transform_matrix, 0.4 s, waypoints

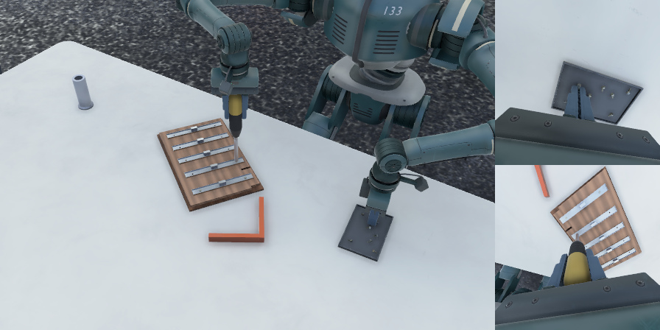R 447 -187 944, -1 0 -100, 55 -84 0, 33. L 435 208 775, 1 0 -100, 98 20 1, 2. Base. Camera 1266 364 1692, -62 -39 -68, -54 84 1
right matrix: 0.836 0.548 -0.007 0.447 0.548 -0.836 0.001 -0.187 -0.006 -0.005 -1.000 0.944; gripper: 0.033
left matrix: -0.201 0.980 0.008 0.435 0.980 0.201 0.001 0.208 -0.001 0.008 -1.000 0.775; gripper: 0.002
base: 0.000 0.000 0.000

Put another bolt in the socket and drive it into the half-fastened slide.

right matrix: 0.836 0.548 -0.007 0.447 0.548 -0.836 0.001 -0.187 -0.005 -0.004 -1.000 0.946; gripper: 0.000
left matrix: -0.197 0.980 0.009 0.435 0.980 0.197 -0.001 0.208 -0.003 0.008 -1.000 0.774; gripper: 0.000
